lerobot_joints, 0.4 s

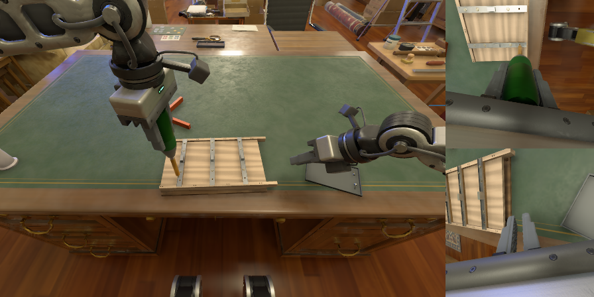R joints 45 73 -61 125 -105 49 39, 398 -193 84, 34 49 -81, 25 -87 -42, 10. L joints 99 39 -89 116 -80 93 -25, 371 116 204, -1 0 -100, -98 21 1, 37. Torso joints 359. Base. Head 0 50. Camera 117 0 468, 64 0 -77, 0 -100 0
{"right_j1.pos": 44.6, "right_j2.pos": 73.0, "right_j3.pos": -61.4, "right_j4.pos": 125.5, "right_j5.pos": -104.7, "right_j6.pos": 48.7, "right_j7.pos": 38.9, "right_grip.pos": 10, "left_j1.pos": 99.2, "left_j2.pos": 38.8, "left_j3.pos": -88.6, "left_j4.pos": 115.9, "left_j5.pos": -80.1, "left_j6.pos": 93.3, "left_j7.pos": -24.6, "left_grip.pos": 34, "t1.pos": 359.3, "forward.pos": 0.0, "left.pos": 0.0, "turn_left.pos": 0.0, "pan.pos": -0.1, "tilt.pos": 50.0}

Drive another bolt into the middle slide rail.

{"right_j1.pos": 46.1, "right_j2.pos": 76.6, "right_j3.pos": -60.4, "right_j4.pos": 124.9, "right_j5.pos": -104.2, "right_j6.pos": 59.7, "right_j7.pos": 50.3, "right_grip.pos": 12, "left_j1.pos": 99.4, "left_j2.pos": 38.8, "left_j3.pos": -88.5, "left_j4.pos": 116.0, "left_j5.pos": -80.0, "left_j6.pos": 93.4, "left_j7.pos": -24.6, "left_grip.pos": 0, "t1.pos": 359.4, "forward.pos": 0.0, "left.pos": 0.0, "turn_left.pos": 0.0, "pan.pos": 0.0, "tilt.pos": 50.0}
